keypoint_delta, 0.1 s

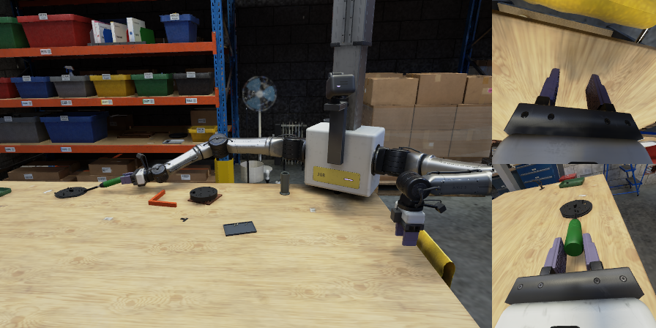R -607 519 1424, -99 11 -6, -6 -1 100, 30. L 487 528 856, 0 100 0, -8 0 -100, 46. Base. Camera 583, -1 31 95, 100 3 0

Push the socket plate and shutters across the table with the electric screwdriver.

R497499499500502510501502490 L500500500 B500500500
